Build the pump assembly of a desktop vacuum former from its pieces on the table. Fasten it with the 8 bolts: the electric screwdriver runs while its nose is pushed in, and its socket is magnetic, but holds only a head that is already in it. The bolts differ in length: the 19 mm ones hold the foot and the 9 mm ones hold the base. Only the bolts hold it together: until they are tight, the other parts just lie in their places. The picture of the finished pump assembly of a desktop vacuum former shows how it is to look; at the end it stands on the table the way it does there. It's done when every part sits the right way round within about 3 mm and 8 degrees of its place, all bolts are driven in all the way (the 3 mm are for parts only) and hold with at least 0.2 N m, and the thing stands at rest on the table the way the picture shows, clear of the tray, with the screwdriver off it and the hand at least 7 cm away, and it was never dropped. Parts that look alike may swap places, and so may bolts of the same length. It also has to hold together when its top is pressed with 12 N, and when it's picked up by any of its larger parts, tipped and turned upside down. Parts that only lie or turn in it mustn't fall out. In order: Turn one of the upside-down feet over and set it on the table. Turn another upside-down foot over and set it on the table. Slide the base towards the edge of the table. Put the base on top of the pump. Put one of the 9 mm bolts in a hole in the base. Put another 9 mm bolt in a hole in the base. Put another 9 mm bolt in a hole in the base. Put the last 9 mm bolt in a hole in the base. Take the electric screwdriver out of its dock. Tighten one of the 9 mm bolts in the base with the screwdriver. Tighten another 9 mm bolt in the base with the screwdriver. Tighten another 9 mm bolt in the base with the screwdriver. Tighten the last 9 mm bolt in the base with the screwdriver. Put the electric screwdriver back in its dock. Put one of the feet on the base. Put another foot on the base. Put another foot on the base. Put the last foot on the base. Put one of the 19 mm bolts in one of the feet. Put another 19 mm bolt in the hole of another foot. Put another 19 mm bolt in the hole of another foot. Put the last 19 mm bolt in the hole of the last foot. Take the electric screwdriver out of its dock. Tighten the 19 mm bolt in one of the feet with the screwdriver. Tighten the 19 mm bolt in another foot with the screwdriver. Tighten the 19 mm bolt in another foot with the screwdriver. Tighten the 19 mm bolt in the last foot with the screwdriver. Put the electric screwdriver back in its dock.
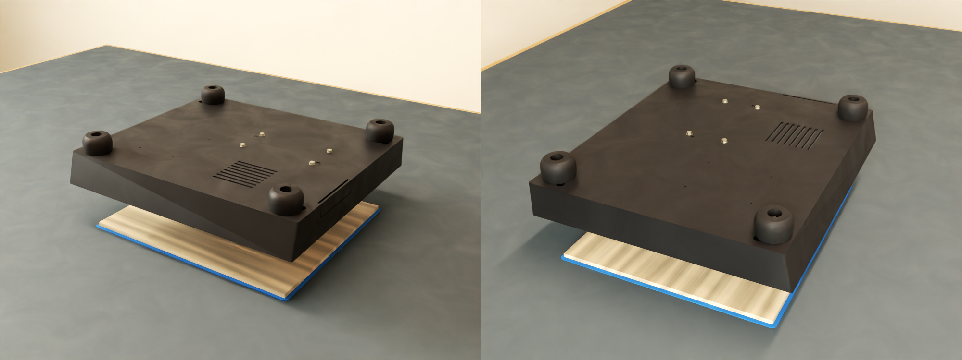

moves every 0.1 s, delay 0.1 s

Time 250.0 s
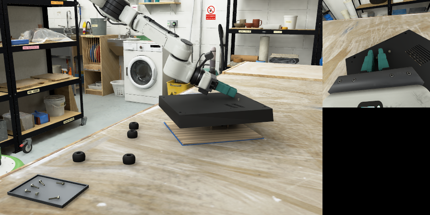C515 R565561539591539488488500401016e453486580

hold
hold
hold
hold
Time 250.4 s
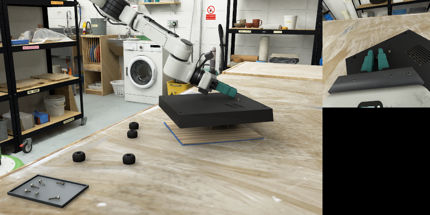C515 R565561539591539488488500401016e453486580

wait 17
R499498500
R497492500
R492486498500500500494
R482483489500500502500
R472483480501500504500
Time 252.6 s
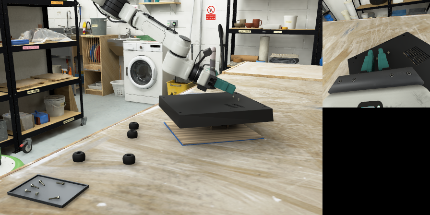C515 R562557539591539489488500401016e453483582

R465484472501500504504
R460486467501500504500
R458486466500500504500
R458486467500500503500e495501505
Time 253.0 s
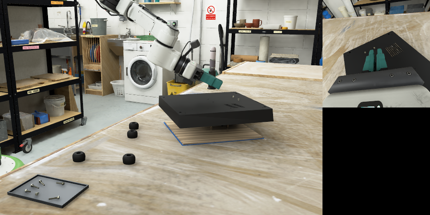C515 R545550525588545489488500401010e452477589

R458488467500501503500
R457490465500502503500
R458489465501504503500
R458489465501506503500
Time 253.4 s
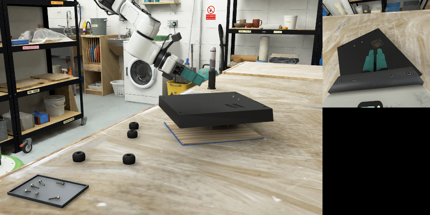C515 R527545511586549487485500401010e451478589

R458490465501508503500
R458492466501509504500e503501496
R457493467501510504500
R456495468501511504500
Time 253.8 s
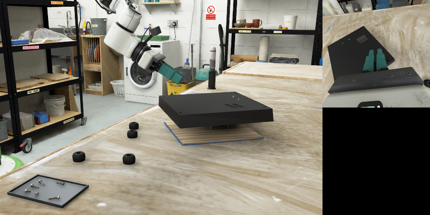C515 R509542496581554477472500404010e452478588

R456496467501512504500
R457497467502512504500
R456497467502513505500
R456498467503514505500e511499484
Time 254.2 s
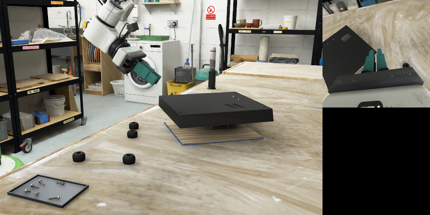C515 R491540483572559464456500410010e457477582

R455500467503515506500
R454502468503516506500
R455503469504517506500
R455504469505517506500e517496471
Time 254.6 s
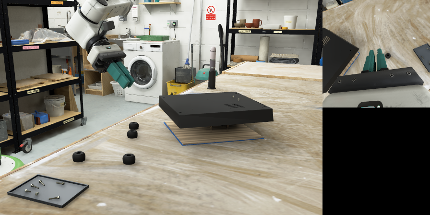C515 R472541469557567453436500423010e462476573

R456506469506518507500
R456508469507519507500e517496462
R456510470509519506500
R454512471510520506500
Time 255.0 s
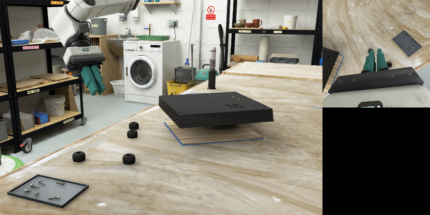C515 R453545456537577448418500443010e470475557

R453514471510520506500
R453517472512520506500e507496443
R454520473514520506500
R454522475515520505500
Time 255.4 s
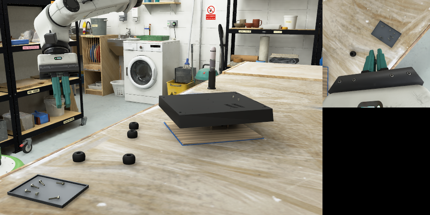C515 R433552444516588455405501469010e473473532

R455526478516520504500
R456529481517519503500
R458533484519517503500
R461537487520513502500
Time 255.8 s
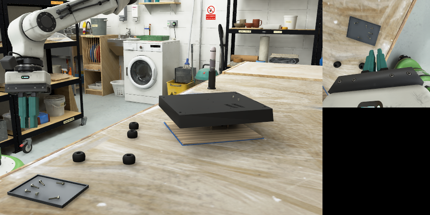C515 R415564436501597476400500496010e467473504

R467538491520507501500
R474535495518502500500
R484525497513500500500
R492515499509500500500
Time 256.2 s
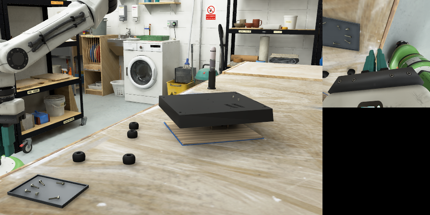C515 R404578433500600501400500502010e453481486

R497507500
hold
hold
hold
hold
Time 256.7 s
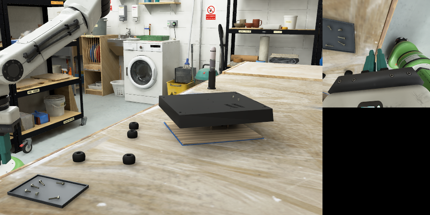C515 R403580433500600505400500502010e451483484

B501500500
B506500500
B512499499
B519499499
B525499498
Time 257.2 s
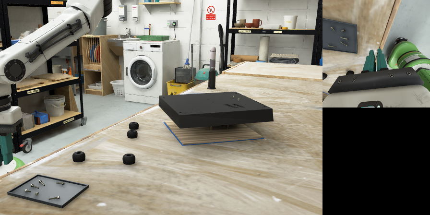C515 R406580430500600505400500502010e456483482

B530499498
B533499498
B534499497
B534498498
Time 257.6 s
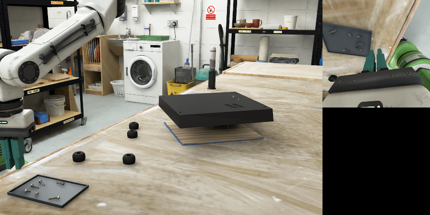C515 R417580423500600505400500503010e467483474

B532498498
B528499498
B523499498
B517499499
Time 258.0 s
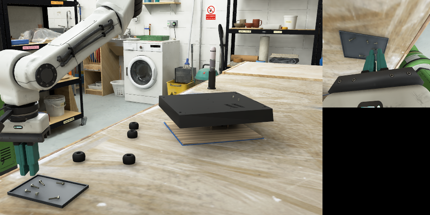C515 R428580416500600505400500503010e477483467

B510500500
hold
hold
hold
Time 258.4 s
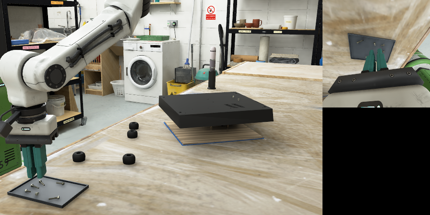C515 R430580415500600505400500504010e480483466

hold
hold
hold
hold
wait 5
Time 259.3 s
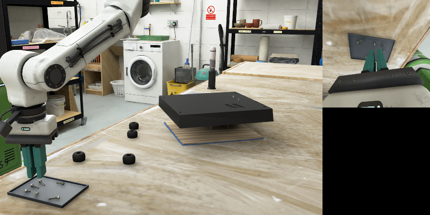C515 R430580415500600505400500504010e480483466

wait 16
R500500500
R500504498
R501510496
R501513495
R501514495
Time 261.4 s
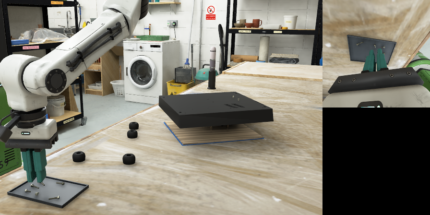C515 R431584413500600505400500503010e478485465

R499512496
R499509498
R500506499
R500505500
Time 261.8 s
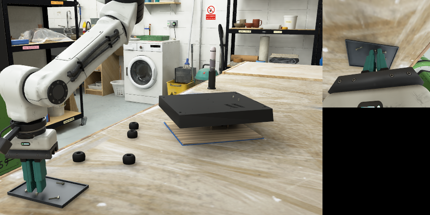C515 R431588412500600505400500504010e475487465

R500505500
R500505500
R500504500
hold
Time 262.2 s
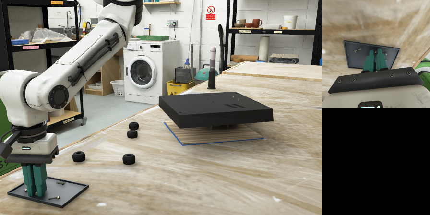C515 R431590412500600505400500503010e475488465

R500500500500500500490
hold
hold
hold
hold
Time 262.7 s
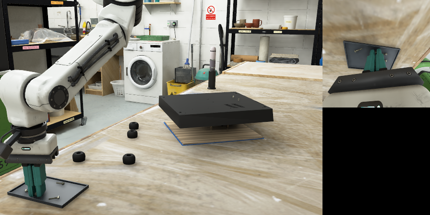C515 R431590412500600505400500503006e475488465

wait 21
R501496501
R502492502
R508492506
R512496509
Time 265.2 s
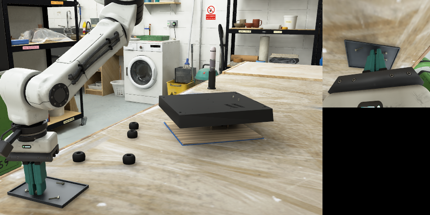C515 R431588412500600505400500504006e476487465

R511502509
R508506506
R504507503
R501505501500500500514
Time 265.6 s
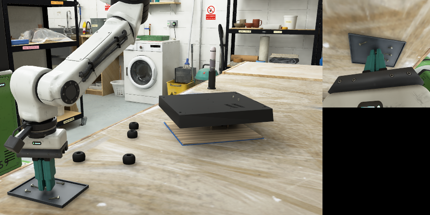C515 R435589416500600505400500504006e479487469

R500502500500500500506
hold
R500500500
R499500500500500500508
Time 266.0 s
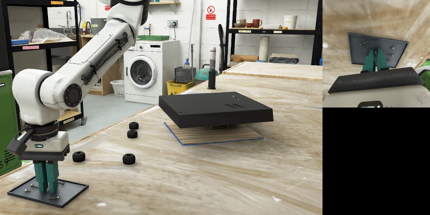C515 R436590416500600505400500503012e478488469

R499497497
R499495494
R500494491
R500495490
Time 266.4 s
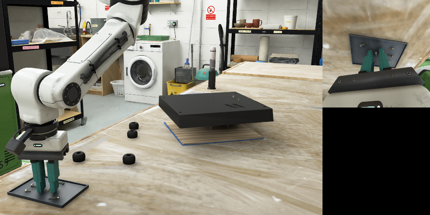C515 R436589414500600505400500503020e478487468

R500497492
hold
hold
hold
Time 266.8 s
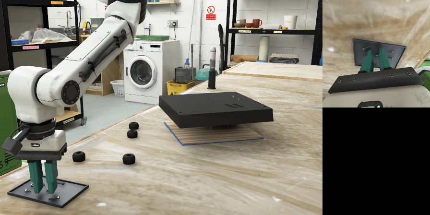C515 R436588412500600505400500504020e477487466

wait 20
R499501500500500500490
R499503500
R499505500500501499500e498499497
R500506500
R500505500499501500500
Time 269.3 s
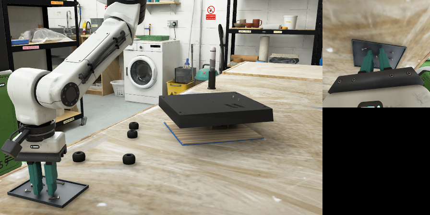C515 R435589412501600505400500504017e476487465

R500502500
hold
hold
R500501500501500500490
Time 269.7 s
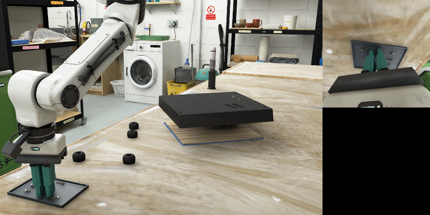C515 R435590412500600504400500505010e476487466

hold
hold
hold
hold
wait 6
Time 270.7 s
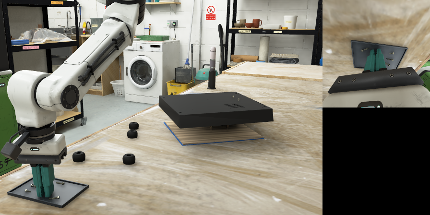C515 R435590411500600505400500505006e476487466

hold
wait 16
R500495500
R502487500499499500500
R514480504492493500500
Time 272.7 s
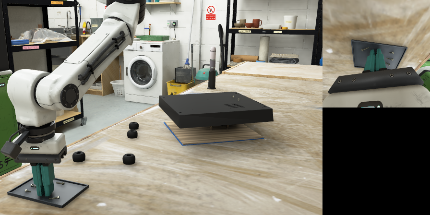C515 R436588412500600505400500504006e478486466

R530476509484486499500
R543476515480482499500
R549477520480482498500
R551479524480482496500
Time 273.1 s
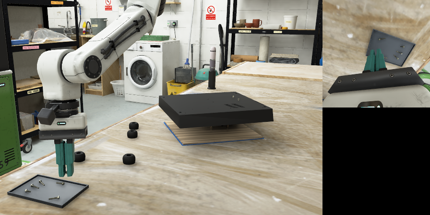C515 R449579416503598483401500484006e490482480

R551479526481482495500
R549481527482482494500
R549482529483482492500
R547483532484482491500
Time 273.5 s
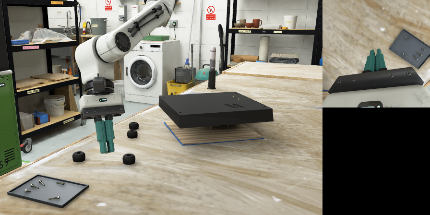C515 R473570429521588457410500456006e499479517

R546483534485483491500e488509570
R545483534486483490500
R544485535487483489500
R543486536488483489500
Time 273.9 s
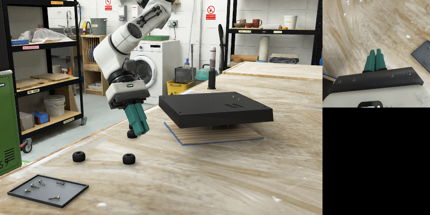C515 R490563442541575449422500438006e495482539

R542487539489483489500e470512551
R541487540490483489500
R540488541491483489500
R539490542493484489500e469509533
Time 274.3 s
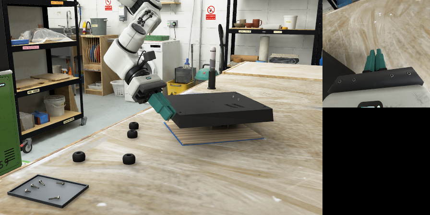C515 R510557460566557452442500419006e481486564

R537492543494484490500
R536492545495484490500
R535492546496484491500
R532493548497485492500e475505518
